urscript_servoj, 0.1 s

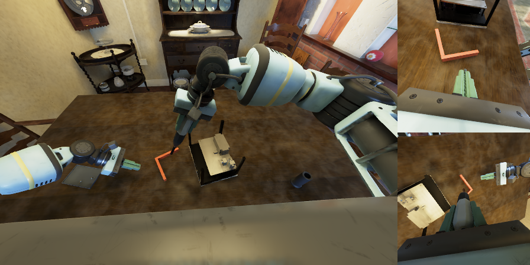R joints 105 22 -80 102 -86 77 -100, 439 25 309, 0 38 -92, 0 92 38, 32. L joints 77 63 -92 93 128 -47 90, 427 258 72, 0 -72 -69, -100 0 0, 2. Torso joints 476. Base. Camera 142 -5 633, 64 -4 -77, -6 -100 0
servoj([1.8290, 0.3804, -1.3948, 1.7823, -1.5078, 1.3464, -1.7483]) # right
rq_move(181) # right
servoj([1.3405, 1.1010, -1.6092, 1.6212, 2.2394, -0.8194, 1.5780]) # left
rq_move(251) # left
set_torso([0.476])
set_base([0.000, 0.000, 0.0000])

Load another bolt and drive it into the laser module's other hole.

servoj([1.7642, 0.3386, -1.3959, 1.7801, -1.5672, 1.2432, -1.7205]) # right
rq_move(203) # right
servoj([1.3392, 1.1009, -1.6089, 1.6206, 2.2398, -0.8190, 1.5766]) # left
rq_move(255) # left
set_base([0.000, 0.000, 0.0001])
